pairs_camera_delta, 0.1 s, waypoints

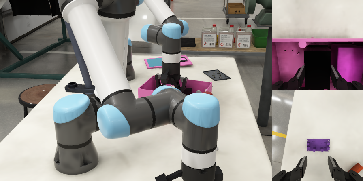R 142 293 854, 2 93 37, -12 -37 92, 51. L 147 16 1533, 2 92 38, -91 -14 38, 57. Camera 690, -2 -92 -38

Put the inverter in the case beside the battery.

R: position x=+0 y=+0 z=+0 rotation rx=+0.3 ry=+0.4 rz=+0.3 | L: position x=-1 y=+18 z=+7 rotation rx=-0.1 ry=+0.1 rz=-0.1 grip=-13
